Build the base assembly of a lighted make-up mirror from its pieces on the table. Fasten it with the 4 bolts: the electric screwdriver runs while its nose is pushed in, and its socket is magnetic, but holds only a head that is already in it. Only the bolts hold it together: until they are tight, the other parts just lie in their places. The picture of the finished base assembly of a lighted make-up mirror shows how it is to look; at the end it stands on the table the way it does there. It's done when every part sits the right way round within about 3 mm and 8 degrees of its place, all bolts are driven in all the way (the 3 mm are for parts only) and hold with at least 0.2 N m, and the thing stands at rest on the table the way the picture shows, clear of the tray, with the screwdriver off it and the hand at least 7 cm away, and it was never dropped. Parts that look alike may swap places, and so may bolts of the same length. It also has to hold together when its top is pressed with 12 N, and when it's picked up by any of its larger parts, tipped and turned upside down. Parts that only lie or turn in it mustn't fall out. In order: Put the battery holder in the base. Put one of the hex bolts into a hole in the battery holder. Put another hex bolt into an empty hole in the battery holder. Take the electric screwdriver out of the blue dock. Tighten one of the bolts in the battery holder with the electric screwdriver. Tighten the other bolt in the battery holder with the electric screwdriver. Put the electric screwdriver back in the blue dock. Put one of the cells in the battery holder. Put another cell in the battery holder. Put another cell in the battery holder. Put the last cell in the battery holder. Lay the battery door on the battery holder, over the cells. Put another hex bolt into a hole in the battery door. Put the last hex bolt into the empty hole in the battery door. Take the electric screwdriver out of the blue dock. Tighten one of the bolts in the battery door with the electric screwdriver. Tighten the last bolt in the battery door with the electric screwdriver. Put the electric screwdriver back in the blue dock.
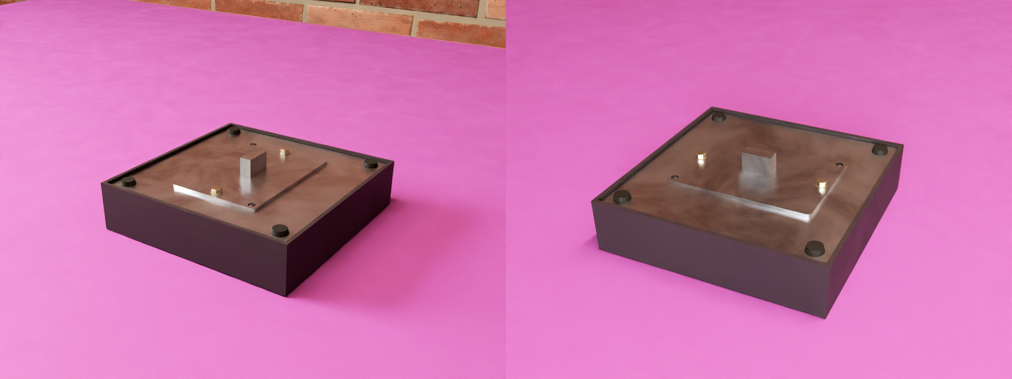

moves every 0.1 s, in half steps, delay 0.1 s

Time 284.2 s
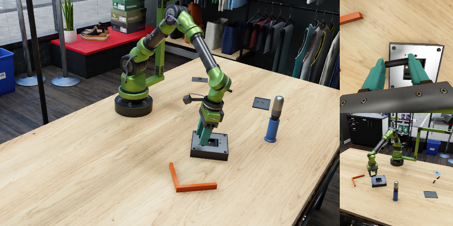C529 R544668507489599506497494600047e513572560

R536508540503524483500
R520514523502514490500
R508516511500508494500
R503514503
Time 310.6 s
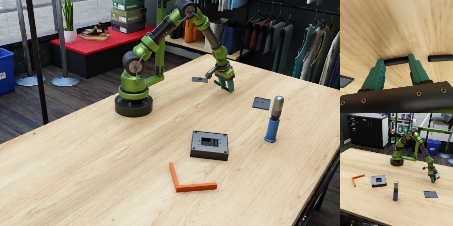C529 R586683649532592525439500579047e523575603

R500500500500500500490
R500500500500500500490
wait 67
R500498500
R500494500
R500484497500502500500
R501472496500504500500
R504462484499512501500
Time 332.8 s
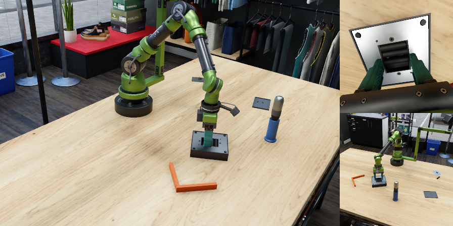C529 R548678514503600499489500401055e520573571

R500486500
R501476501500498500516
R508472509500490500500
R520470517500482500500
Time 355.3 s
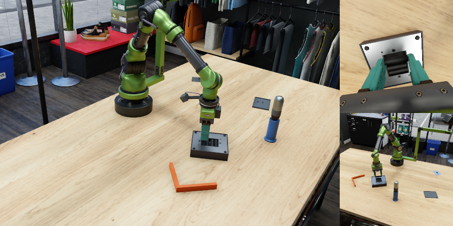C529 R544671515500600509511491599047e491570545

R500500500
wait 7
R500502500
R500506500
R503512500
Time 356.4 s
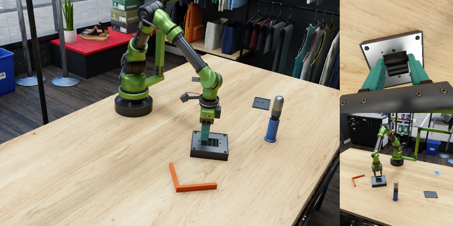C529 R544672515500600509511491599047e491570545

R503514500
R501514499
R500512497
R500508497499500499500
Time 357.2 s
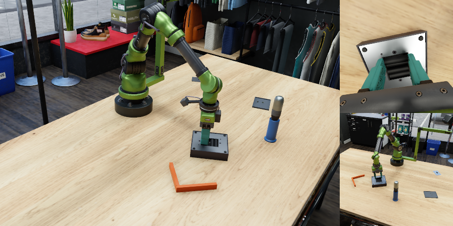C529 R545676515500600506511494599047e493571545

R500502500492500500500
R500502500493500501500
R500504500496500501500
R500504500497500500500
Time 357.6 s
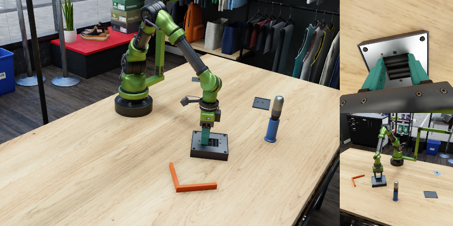C529 R545676515500600501511499599047e494570546

R500504500
R500502500
R500504500
hold
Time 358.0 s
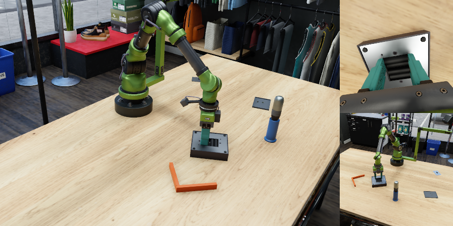C529 R545677515500600500511500599047e494570546

R499504501
R499504501
R500504500
hold
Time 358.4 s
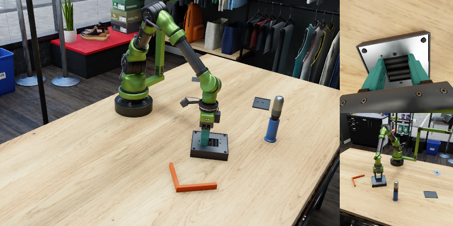C529 R545678515500600500511500599047e494570546

R501502501
hold
hold
hold
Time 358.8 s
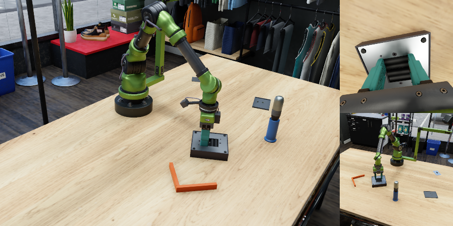C529 R545678515500600500511500599047e494570546

hold
hold
R500500500500500500514
R500500500500500500509
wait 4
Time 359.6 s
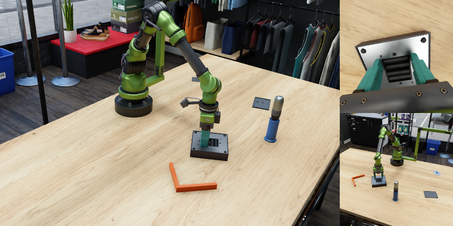C529 R545678515500600500511500599056e494570546

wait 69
R500498500
R500496500
R500492500
R501482501
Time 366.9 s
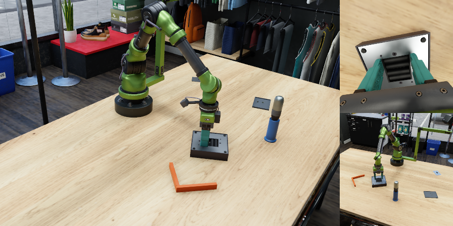C529 R545677515500600500511500599056e494570546

R507474507500500500478
R518470519
R534472532
R549480547
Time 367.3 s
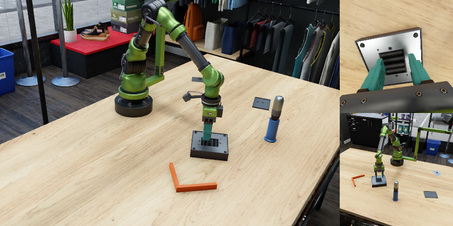C529 R549671519500600500511500599035e494568550

R560490562
R564498572
R564502577
R563502581
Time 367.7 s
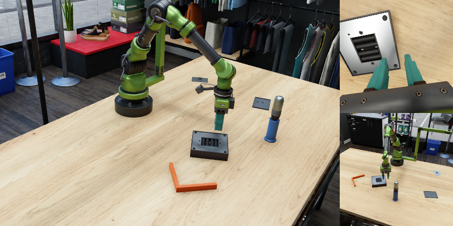C529 R562670533500600500511500599034e502569554

R558502583
R554504587
R550504591
R547504594
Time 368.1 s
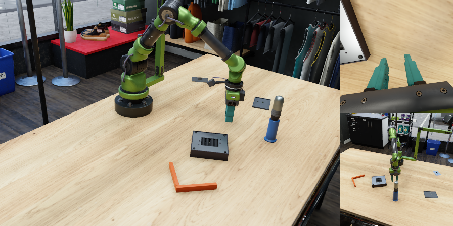C529 R574671552500600500511500599034e510570560

R543502595
R536500594e528510526
R530498594
R527498594500498500500
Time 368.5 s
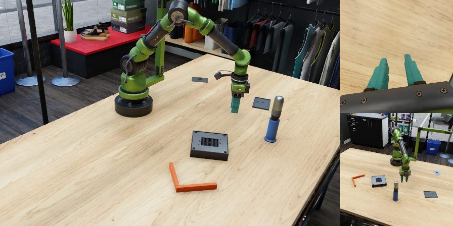C529 R582671573500600500511500599034e516572566

R521500596
R514500595
R507502596
R502502599
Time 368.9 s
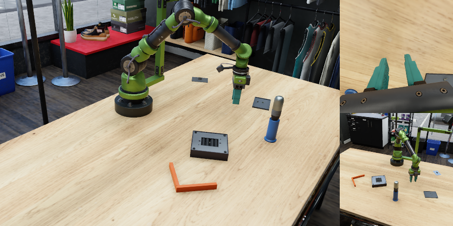C529 R585671593499600500511500599034e521574575

R497500603
R494500603
R492500603
R486500603
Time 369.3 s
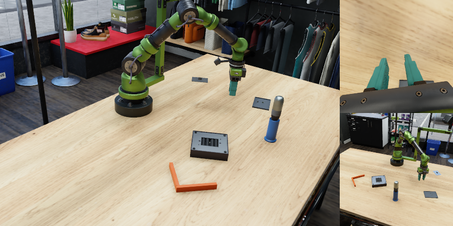C529 R584671616499600500511500599034e524575585

R482502602
R476504599501498499500
R472502597
R468500596
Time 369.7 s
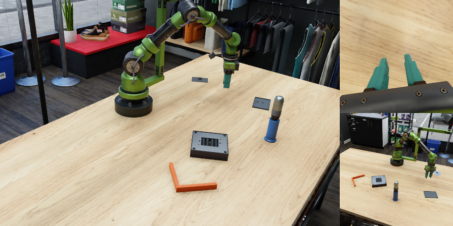C529 R579672637500600500510500600034e526576595

R463500594e502510542
R458502591
R454502590
R449500586
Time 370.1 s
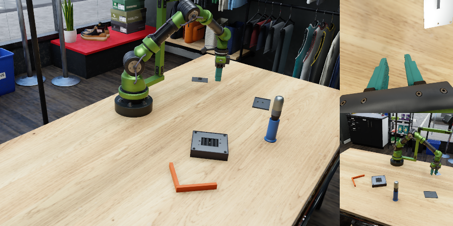C529 R570672657500600500510500600034e525578605

R445500584e500512537
R442502581e511522526
R447506574e517528520
R455514560e520530517
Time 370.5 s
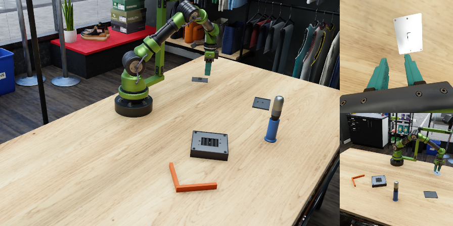C529 R558673674500600500510500600034e527582611

R467520543e520532514
R480526525e521530507
R490526513
R499518504e511516500
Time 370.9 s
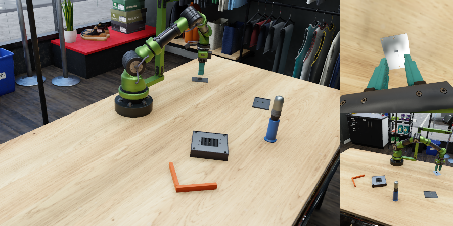C529 R553678681500600500510500600034e531588614

R499510501
hold
hold
hold
hold
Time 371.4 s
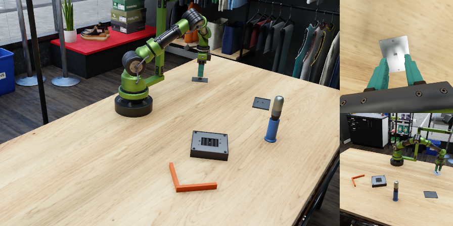C529 R553679681500600500510500600034e531589613

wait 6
R500500500500500500484
R500502500
R500504500
R500508500
R500514500
R500516500
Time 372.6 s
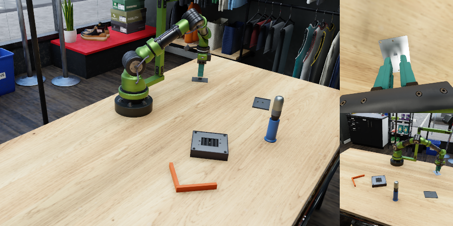C529 R553680681500600500510500600018e532590614

R500514500500502500500
R501512499
R501512499
R500510500
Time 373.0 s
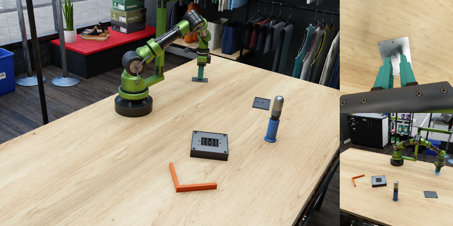C529 R553683681500600500511500599018e532591614

R500508500
R500506500
R500504500
hold
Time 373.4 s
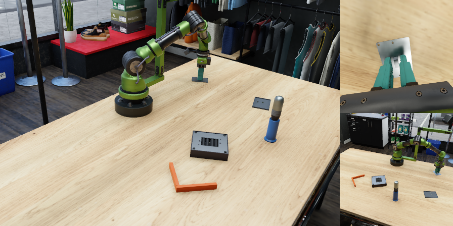C529 R553685681500600500511500599018e533592614

R500500500500500500481
hold
hold
hold
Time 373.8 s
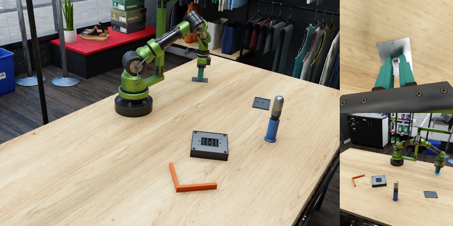C529 R553685681500600500511500599007e533592614

hold
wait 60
R500496500
R500490500
R500480500
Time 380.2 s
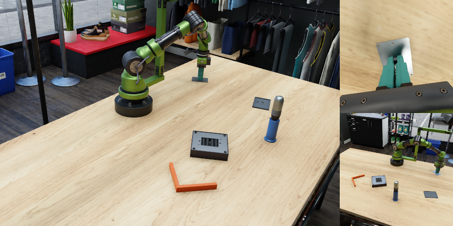C529 R553684681500600500511500599007e533591614

R503470497
R509464489500506500500
R517466478500512500500
R533474462500524500500
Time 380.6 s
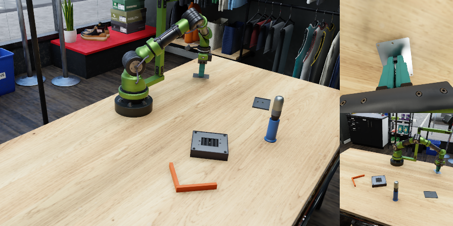C529 R555677678500600500515500599007e531587611

R547482448500534500500e505490462
R556490431500540500500
R559494420500544500500
R558498413500548500500
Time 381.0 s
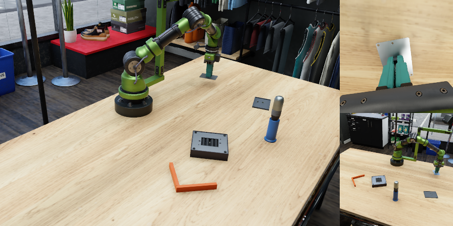C529 R567675665500600501542499591007e532585602

R551498412499548501500
R545498409500548500500
R544498407499548499500e496490450
R541498407499548499500
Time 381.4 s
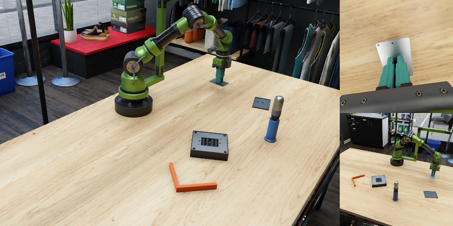C529 R577674645500600500572499570007e531582592

R535496410500548500500
R529496404500548500500
R525496400500550500500
R521496398500550500500
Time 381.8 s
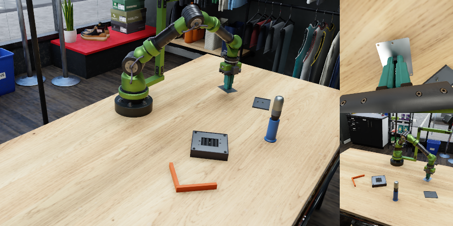C529 R584674624501600501592499539007e529579583

R517496400499548501500
R513496398499548501500
R508498397500550500500
R504498395500550500500e479490459
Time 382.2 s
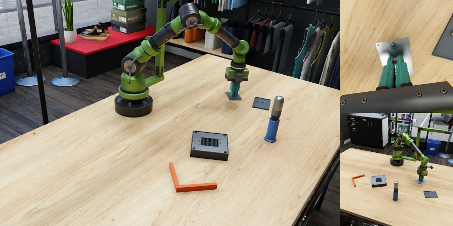C529 R587673602500600500600500503007e525576575

R497496397500550500500
R491496397499550499500
R489496397499550499500
R484496395499550501500
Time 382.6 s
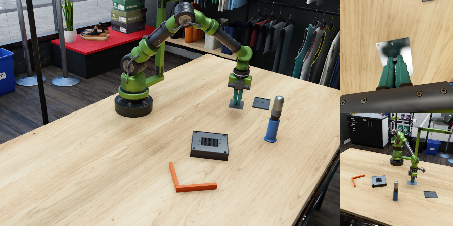C529 R585672580501600500594499466007e519574567

R477496396499550501500
R473496401500552500500e472492469
R469494405500552500500
R466494405500552500500
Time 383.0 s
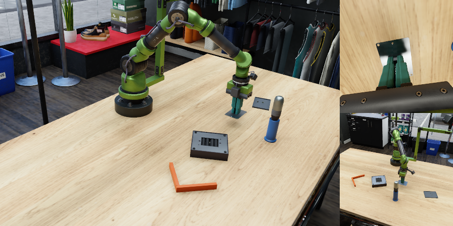C529 R580671558501600500574500433007e514572561

R460494405500552500500
R454494408500552500500
R449494413499552501500
R446496416499552501500
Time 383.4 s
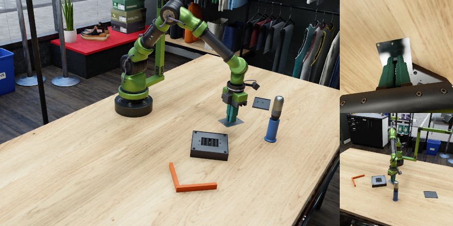C529 R570670538500600500543500410007e508570558

R443498419500552500500e471494481
R436498420500552500500
R433500426500550500500
R443504441499542501500
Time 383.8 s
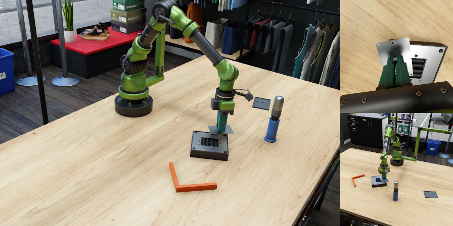C529 R557670521500600500506500400007e502568554

R455510457499532501500
R473516473500518500500
R486518486500510500500
R496514496
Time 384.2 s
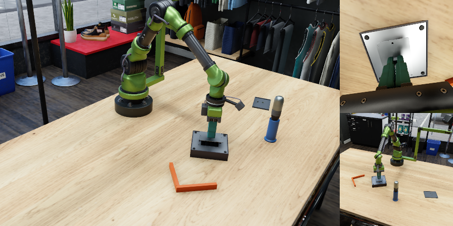C529 R550673514500600500489500401007e500569552

R500508500
R500504500
hold
hold
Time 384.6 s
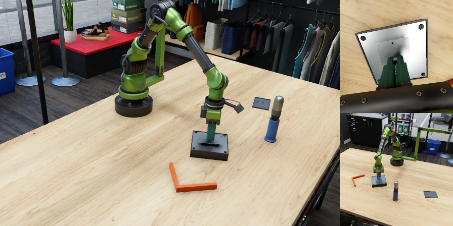C529 R550674514500600499489499401007e501569552

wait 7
R500500500
R500502500
R499504499501500499500
R499508499
R500508500
R500506500
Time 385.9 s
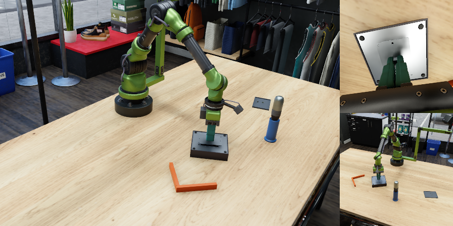C529 R550676514500600500489500401007e501570551

R500504500
R499504501
R499504501
R500504500
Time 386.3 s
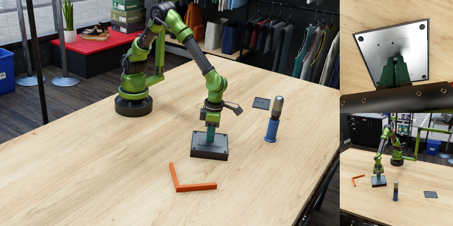C529 R550677514500600500489500401007e501570551

hold
hold
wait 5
R500502500500502500514
R500502500500502500511
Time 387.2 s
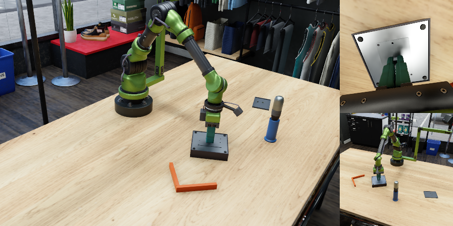C529 R550677514500600500488500401007e501570551

hold
hold
R500500500
hold
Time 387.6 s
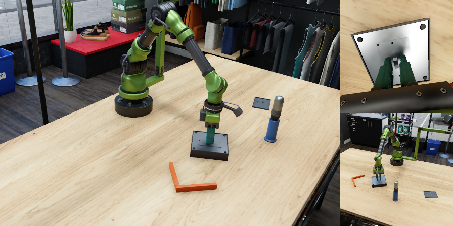C529 R550677514500600500488500401018e502571551

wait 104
R500498500
R499496499
R500490497
R501480499
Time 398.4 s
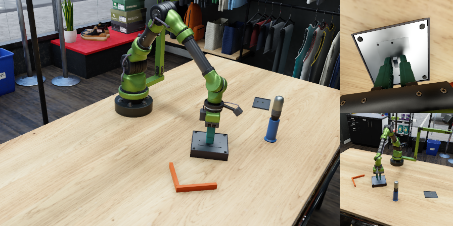C529 R550676514500600500488500401018e501570551

R503470503500496500506
R506464506500490500500
R513468507500480500500
R524476510500468500500e494500497
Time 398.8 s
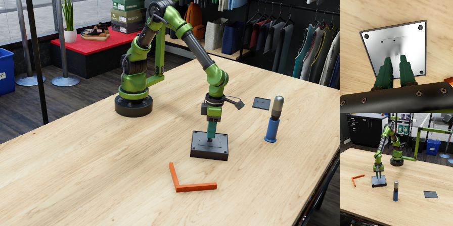C529 R551669515501600500495500400024e499568554

R532488516500456500500
R537496517500446500500
R541502522501442501500
R541504525500442500500
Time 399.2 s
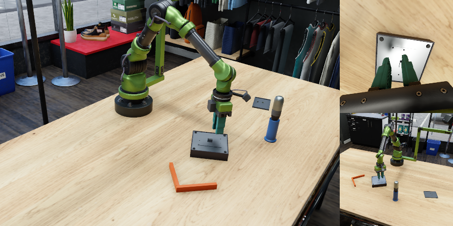C529 R559668519500600500533500405024e501570552

R539504526500442500500
R542504526500440500500
R542504526500440500500
R539502526500440500500
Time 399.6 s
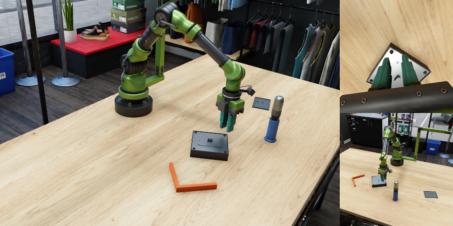C529 R568669524500600500570500429024e505573551

R538502530500442500500
R539502532500442500500
R539504532501440499500e517518489
R538504533501440499500
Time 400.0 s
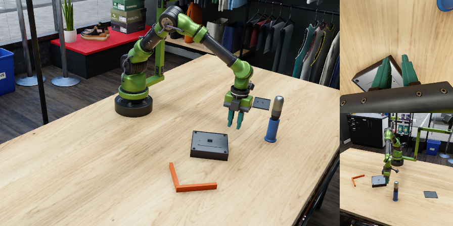C529 R576669531500600500594500466024e510576550

R535504533500442500500
R538502536500442500500
R536502534500440500500
R536502537500440500500
